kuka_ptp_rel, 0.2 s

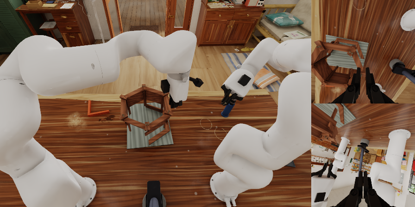R joints -36 8 14 110 24 121 7, 349 -336 292, -63 64 -45, -57 -77 -29, 2. L joints 45 4 14 96 -1 80 -16, 320 -94 326, 0 1 -100, -96 -26 0, 11. Camera -83 -3 804, 64 -2 -77, -4 -100 0

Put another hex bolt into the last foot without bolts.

R: PTP_REL {A1 1.73, A2 0.05, A3 0.25, A4 3.54, A5 5.66, A6 -3.08, A7 9.30}
R: GRIP(0.0)
L: PTP_REL {A1 2.73, A2 8.29, A3 1.08, A4 -9.25, A5 -2.35, A6 1.69, A7 11.89}
